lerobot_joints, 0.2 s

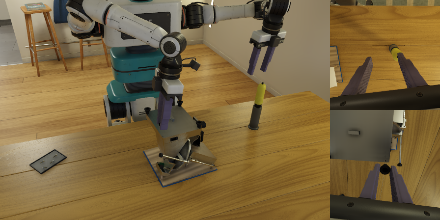R joints 117 1 -126 68 -54 78 -39, 525 -47 240, 0 -13 -99, 100 2 0, 23. L joints 113 79 -97 108 -75 110 -138, 347 408 292, -15 -3 -99, -17 98 0, 58. Torso joints 381. Base. Camera 1229 -258 753, -81 25 -53, 30 96 0
{"right_j1.pos": 117.4, "right_j2.pos": 0.9, "right_j3.pos": -126.3, "right_j4.pos": 67.7, "right_j5.pos": -53.8, "right_j6.pos": 77.8, "right_j7.pos": -38.9, "right_grip.pos": 18, "left_j1.pos": 113.2, "left_j2.pos": 79.2, "left_j3.pos": -96.8, "left_j4.pos": 108.2, "left_j5.pos": -74.7, "left_j6.pos": 110.2, "left_j7.pos": -138.5, "left_grip.pos": 45, "t1.pos": 380.5, "forward.pos": 0.0, "left.pos": 0.0, "turn_left.pos": 0.0}

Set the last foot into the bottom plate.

{"right_j1.pos": 117.2, "right_j2.pos": 0.6, "right_j3.pos": -126.6, "right_j4.pos": 68.0, "right_j5.pos": -54.1, "right_j6.pos": 77.3, "right_j7.pos": -38.1, "right_grip.pos": 16, "left_j1.pos": 112.2, "left_j2.pos": 85.9, "left_j3.pos": -96.0, "left_j4.pos": 111.7, "left_j5.pos": -81.5, "left_j6.pos": 106.1, "left_j7.pos": -150.1, "left_grip.pos": 45, "t1.pos": 380.6, "forward.pos": 0.0, "left.pos": 0.0, "turn_left.pos": 0.0}
